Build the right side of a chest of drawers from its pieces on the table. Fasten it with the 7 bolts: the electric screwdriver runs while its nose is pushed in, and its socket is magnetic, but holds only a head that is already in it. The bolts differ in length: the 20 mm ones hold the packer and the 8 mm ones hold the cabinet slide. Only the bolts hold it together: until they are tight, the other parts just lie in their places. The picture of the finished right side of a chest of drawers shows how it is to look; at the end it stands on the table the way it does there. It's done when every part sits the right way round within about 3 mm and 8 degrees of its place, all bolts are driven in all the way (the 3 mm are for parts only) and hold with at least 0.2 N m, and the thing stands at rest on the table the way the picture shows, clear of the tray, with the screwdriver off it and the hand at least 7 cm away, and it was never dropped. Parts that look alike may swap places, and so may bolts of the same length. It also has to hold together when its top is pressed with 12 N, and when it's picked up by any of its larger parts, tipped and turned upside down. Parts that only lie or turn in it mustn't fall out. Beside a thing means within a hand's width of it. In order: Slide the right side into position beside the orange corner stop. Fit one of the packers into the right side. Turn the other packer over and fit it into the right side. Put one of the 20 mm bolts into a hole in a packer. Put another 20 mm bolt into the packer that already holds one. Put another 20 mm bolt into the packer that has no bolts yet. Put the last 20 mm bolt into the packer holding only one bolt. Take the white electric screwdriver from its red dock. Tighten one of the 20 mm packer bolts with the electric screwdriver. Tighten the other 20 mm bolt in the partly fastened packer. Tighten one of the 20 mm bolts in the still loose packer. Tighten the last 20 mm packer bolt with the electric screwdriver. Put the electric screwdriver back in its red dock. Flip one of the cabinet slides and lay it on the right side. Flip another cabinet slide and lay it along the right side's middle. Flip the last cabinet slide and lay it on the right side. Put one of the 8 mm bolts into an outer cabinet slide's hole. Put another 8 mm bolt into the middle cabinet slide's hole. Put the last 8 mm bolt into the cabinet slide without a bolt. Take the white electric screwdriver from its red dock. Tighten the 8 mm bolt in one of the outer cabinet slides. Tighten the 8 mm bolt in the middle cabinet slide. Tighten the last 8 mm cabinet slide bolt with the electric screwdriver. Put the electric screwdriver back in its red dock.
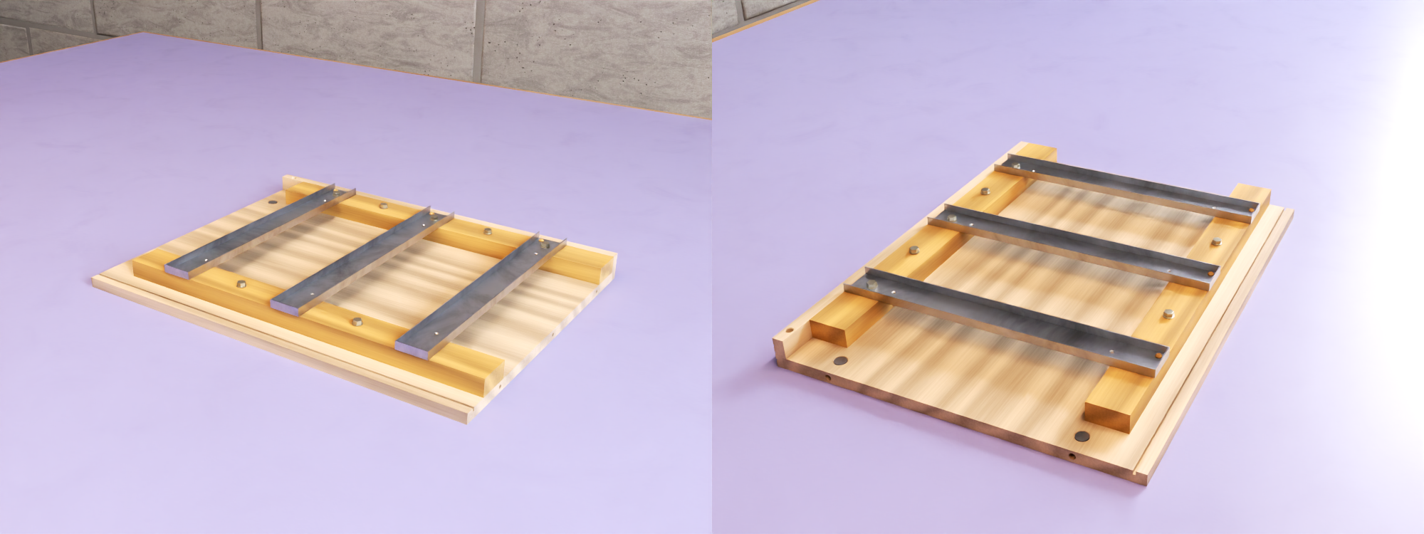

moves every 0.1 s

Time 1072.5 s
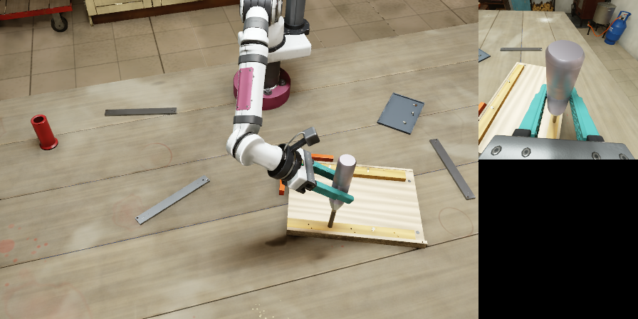C547 R551688400585552500500500400036

hold
hold
R500500500500500500500
hold
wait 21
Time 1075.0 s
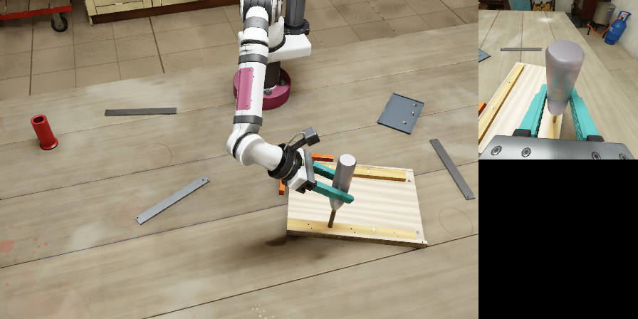C547 R551688400585552500500500400036

R498499500500500499500
R497499500500500497500
R494498500500500495500
R491498500500500492500
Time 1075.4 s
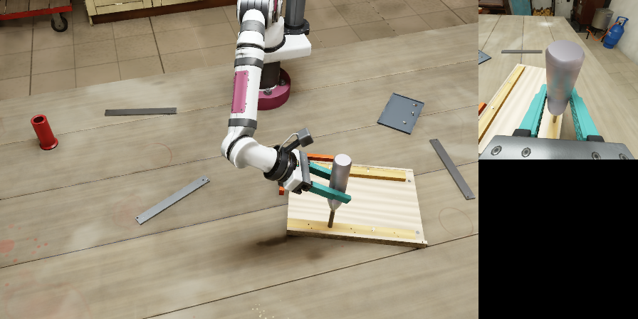C547 R550688400587549500500500400036

R488498500500500490500
R488498500500500490500
R488498500500500490500
R488499500501500490500
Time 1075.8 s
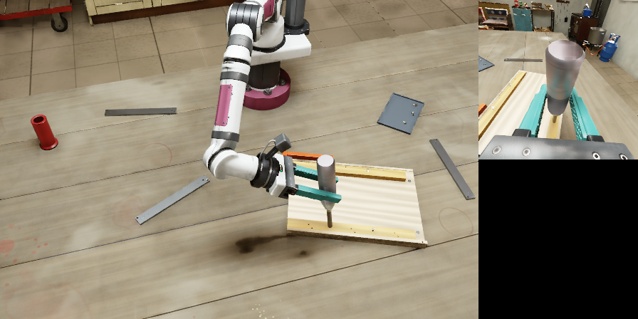C547 R545687400594534500500500400036

R488499499501500490500
R489500499501500490500
R490500500500500490500
R491500501500500490500
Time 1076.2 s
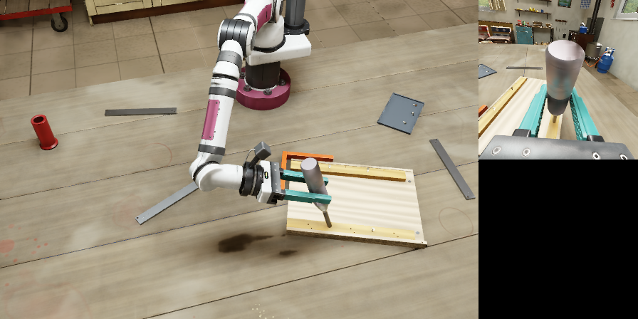C547 R540687400598520500500500400036

R492500501500500491500
R494500500500500493500
R496500500501500495500
R498499500501500496500
